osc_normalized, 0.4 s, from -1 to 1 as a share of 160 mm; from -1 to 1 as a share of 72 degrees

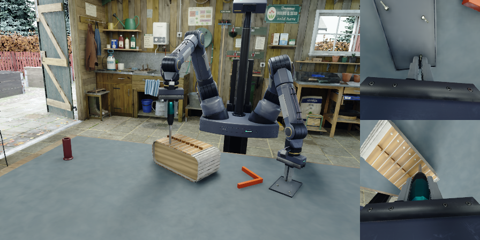R 522 -318 271, 2 2 -100, 36 -93 -1, 31. L 501 228 15, -1 0 -100, -64 -77 1, 6. Base. Camera 1608 -47 567, -94 -20 -28, -21 98 3

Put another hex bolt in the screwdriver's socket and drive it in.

[0.004, -0.004, -0.011, 0.000, 0.000, 0.000, 1.00, 0.000, 0.000, 0.000, 0.000, 0.000, 0.000, 1.00, 0.000, 0.000, 0.000]
